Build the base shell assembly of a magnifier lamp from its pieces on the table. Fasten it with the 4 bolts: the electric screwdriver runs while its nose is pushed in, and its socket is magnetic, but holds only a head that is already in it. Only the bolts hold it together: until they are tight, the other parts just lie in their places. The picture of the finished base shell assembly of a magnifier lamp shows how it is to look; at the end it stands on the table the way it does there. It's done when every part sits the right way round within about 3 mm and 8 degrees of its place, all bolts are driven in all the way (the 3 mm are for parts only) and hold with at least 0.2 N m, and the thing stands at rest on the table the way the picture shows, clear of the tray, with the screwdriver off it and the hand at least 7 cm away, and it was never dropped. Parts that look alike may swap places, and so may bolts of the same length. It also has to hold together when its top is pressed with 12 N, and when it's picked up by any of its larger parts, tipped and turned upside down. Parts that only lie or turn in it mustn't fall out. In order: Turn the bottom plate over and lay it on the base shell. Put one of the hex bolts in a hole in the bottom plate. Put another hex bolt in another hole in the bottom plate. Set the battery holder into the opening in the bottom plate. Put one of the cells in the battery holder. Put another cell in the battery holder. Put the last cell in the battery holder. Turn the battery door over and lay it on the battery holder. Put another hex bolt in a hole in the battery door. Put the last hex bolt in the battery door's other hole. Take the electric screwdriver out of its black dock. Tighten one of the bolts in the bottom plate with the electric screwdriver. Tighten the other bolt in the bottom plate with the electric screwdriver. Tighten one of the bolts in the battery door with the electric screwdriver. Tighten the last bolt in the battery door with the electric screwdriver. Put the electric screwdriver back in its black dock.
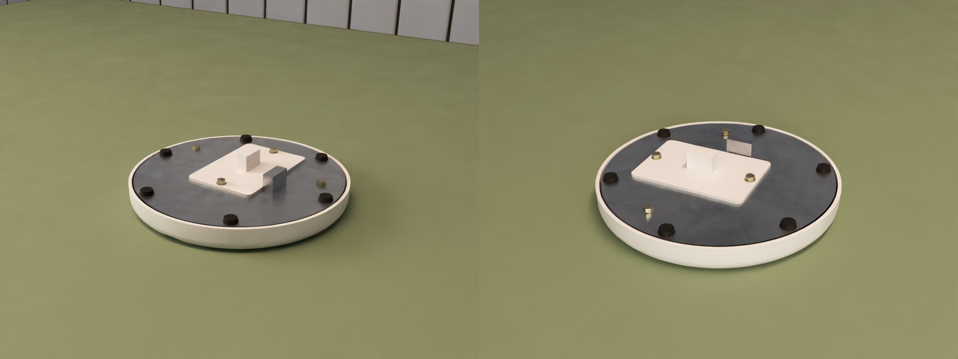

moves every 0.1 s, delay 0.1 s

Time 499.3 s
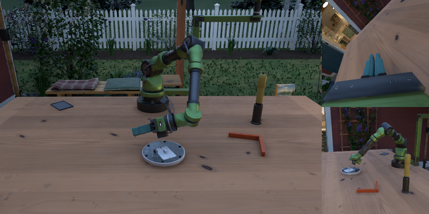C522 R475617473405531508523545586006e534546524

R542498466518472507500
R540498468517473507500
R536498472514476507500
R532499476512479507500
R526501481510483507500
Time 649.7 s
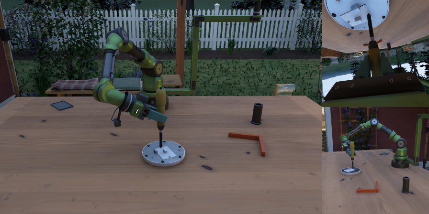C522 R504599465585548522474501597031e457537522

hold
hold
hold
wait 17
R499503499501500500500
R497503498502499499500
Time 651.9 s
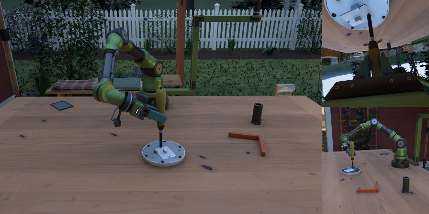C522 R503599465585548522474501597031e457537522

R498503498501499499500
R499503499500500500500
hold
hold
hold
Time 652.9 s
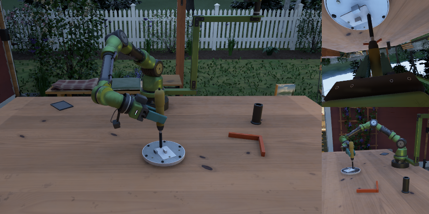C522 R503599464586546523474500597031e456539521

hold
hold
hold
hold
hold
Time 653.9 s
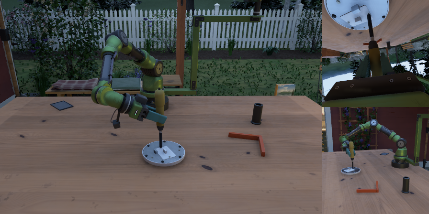C522 R503599464586546523474500597031e456539521

hold
hold
hold
hold
hold
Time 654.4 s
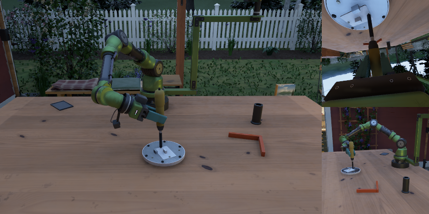C522 R503599464586546523474500597031e456539521

hold
hold
hold
hold
hold
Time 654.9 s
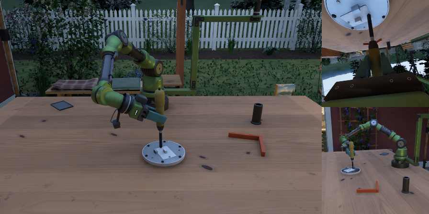C522 R503599464586546523474500597031e456539521

hold
hold
hold
R501503502498500502500
R502503503497500503500
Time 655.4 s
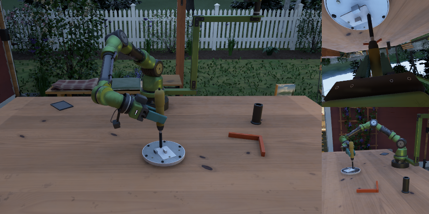C522 R503599464586546523474500597031e456539521

R501503502
R500503500
hold
R500503500
hold
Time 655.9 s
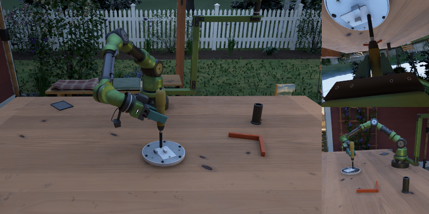C522 R503599465585548522474501597031e457538522

hold
hold
hold
R500503500
hold
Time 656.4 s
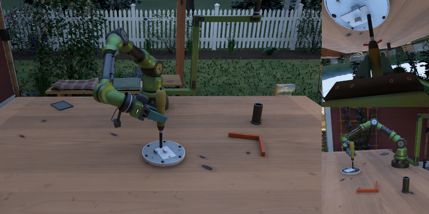C522 R503599465585548522474501597031e457538522

hold
R500503500
hold
hold
R500504500
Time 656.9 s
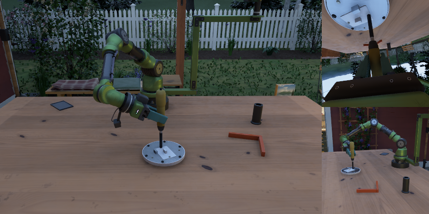C522 R504599465585548522474501597031e457538522

hold
hold
hold
hold
hold
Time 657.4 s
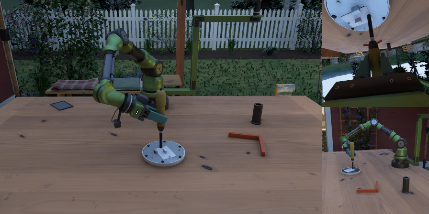C522 R504600465585548522474501597031e457538522

hold
hold
hold
R499503501
hold
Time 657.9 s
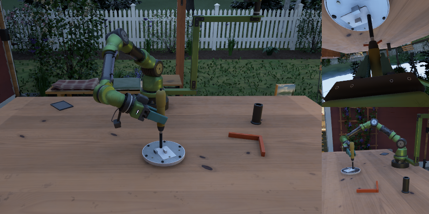C522 R504600465585548522474501597031e457538522

hold
R500503500
hold
hold
hold
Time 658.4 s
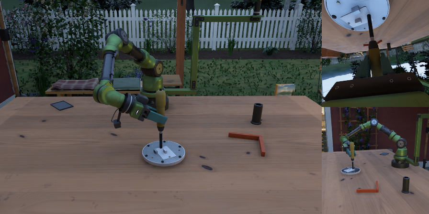C522 R503600465585548522474501597031e457538522

R500503500
R500504500
hold
R500503500
hold
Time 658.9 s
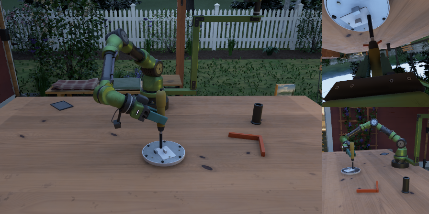C522 R503600465585548522474501596031e457538522

hold
hold
hold
hold
hold
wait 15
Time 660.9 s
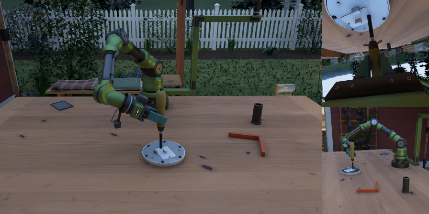C522 R503600465585548522474501597031e457538522

hold
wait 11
R500501500500499500500
R500499501500498500500
R500498501499497501500
R500498501499497501500
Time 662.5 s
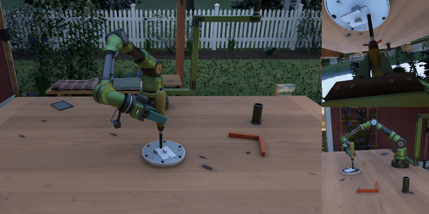C522 R503600465585548523473501596031e457538522

R500497500500497500500
R499495500500496500500
R499494500
R500497500
hold
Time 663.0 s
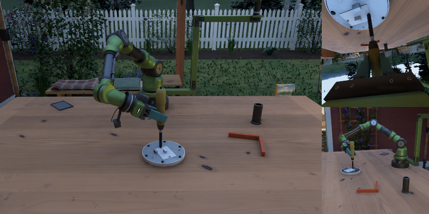C522 R503598465583549528467502594031e457539521

hold
hold
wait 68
R501496501
R502490502
R509487505500499500500
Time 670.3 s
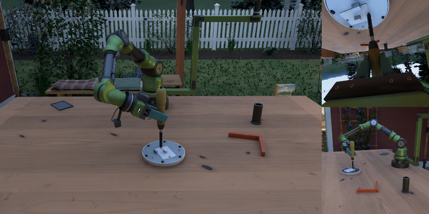C522 R504598465583549528467502595031e457539521

R519489511500498500500
R530491518500498500500
R538491522500498500500
R542491525500497500500
R544492526501496500500
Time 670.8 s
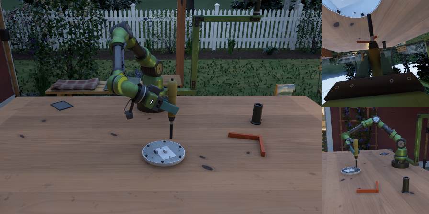C522 R513593471582549529465502594031e462531525

R544491526501497499500
R544490525500497499500e521483510
R543490525500497500500
R543490526500497500500
R543491526500497500500
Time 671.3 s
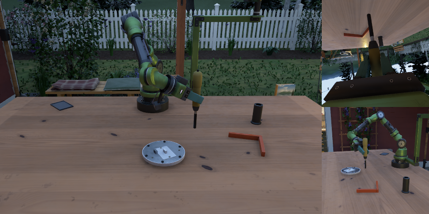C522 R539588486580549535459501591031e472522530

R543491525500497500500
R543490524500497499500
R543490524500497499500
R544490525500497500500
R544490527500497500500
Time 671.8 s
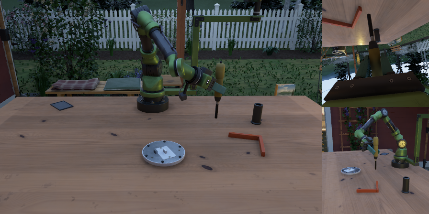C522 R562583500578549539454502589031e482517534

R543490527500497499500
R543490526500497499500
R544490526500497500500
R544490526500497500500
R543490525500497499500
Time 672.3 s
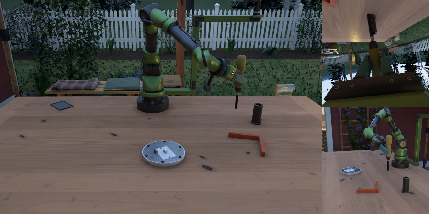C522 R586579514576549544449501586031e492515536

R543490523500498499500
R540491522500498500500
R536492520500498500500
R528496515500498499500
R520503510
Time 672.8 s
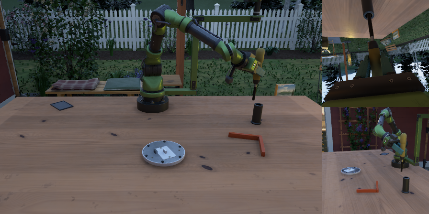C522 R608574527573549548445501583031e503517535

R512508506
R506510503500500500500
R502507500
R500503499
hold
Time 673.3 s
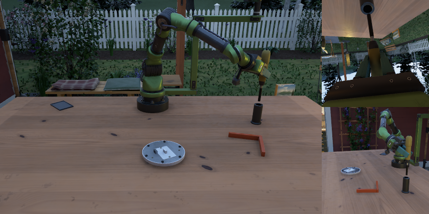C522 R614578530573548548444502583031e507520532

hold
hold
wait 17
R500502500
R499507500
R499515500
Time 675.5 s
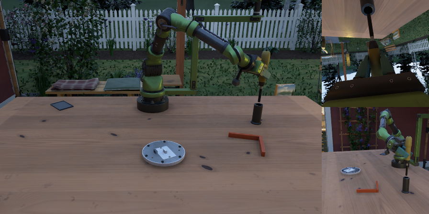C522 R614579530573548548444502583031e507520532

R500523499e505508492
R500528500
R499531500
R499529499
R500525499
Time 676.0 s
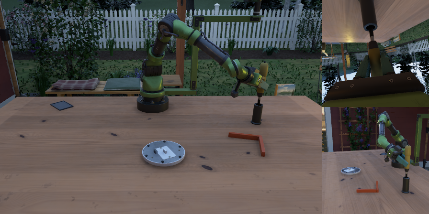C522 R614593530573548548444502583031e509525527

R500519500
R500514500
R500510500
R500509500
R500506500
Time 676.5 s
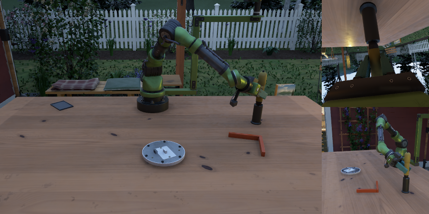C522 R614601530573548548444502583031e511530522

R500502500
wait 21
R500501499500500500529
hold
hold
hold
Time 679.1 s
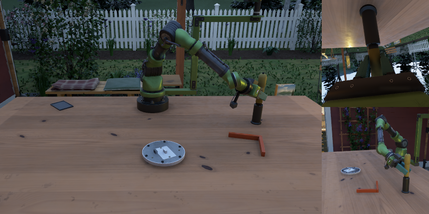C522 R614603530573548549444501583031e511532521

hold
hold
hold
hold
hold
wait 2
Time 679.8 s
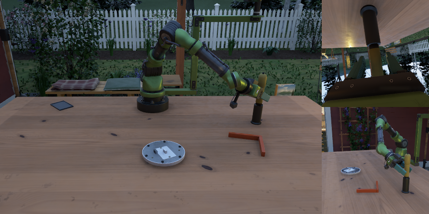C522 R614603530573548548444502583060e511532521

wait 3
R496497498
R489492494
R482486488
R477482485
R478478486
R484476490
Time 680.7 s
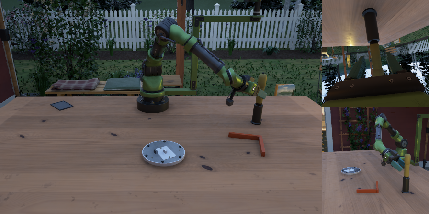C522 R607598525573548548444502583060e505527523

R492479494
R497484497
R499491500
R500497500
hold
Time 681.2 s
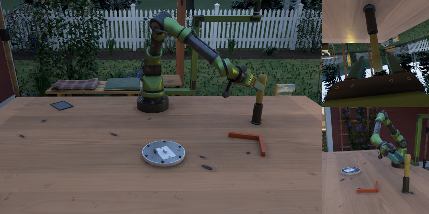C522 R603588522573548548444502583060e501523527

hold
hold
hold
hold
hold
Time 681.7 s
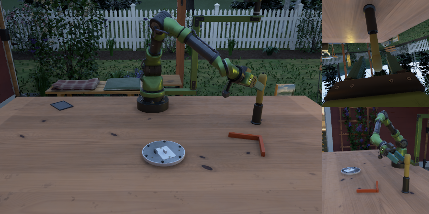C522 R603588522573548548444502583060e501523527

hold
hold
hold
hold
hold
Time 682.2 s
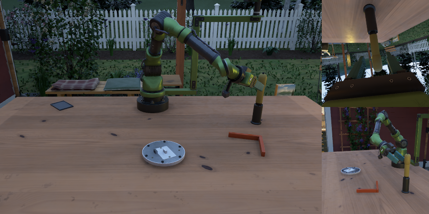C522 R603588522573548548444502583060e501523527

done
